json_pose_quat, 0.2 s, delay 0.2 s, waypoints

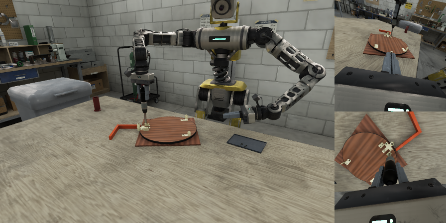R 508 -256 180, 1 -1 -100, 0 -100 1, 31. L 391 131 100, 31 -94 -15, -95 -31 0, 2. Base. Camera 1280 328 481, -80 -47 -37, -49 87 -4
{"right": {"position": [0.508, -0.256, 0.180], "rotation": [0.003, 1.000, 0.000, 0.003], "gripper": 0.031}, "left": {"position": [0.391, 0.131, 0.100], "rotation": [0.384, 0.614, -0.443, 0.529], "gripper": 0.002}, "base": [0.000, 0.000, 0.000]}

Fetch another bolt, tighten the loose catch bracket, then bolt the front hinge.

{"right": {"position": [0.508, -0.256, 0.181], "rotation": [0.002, 1.000, 0.000, 0.004], "gripper": 0.021}, "left": {"rotation": [0.384, 0.615, -0.443, 0.528], "gripper": 0.000}}
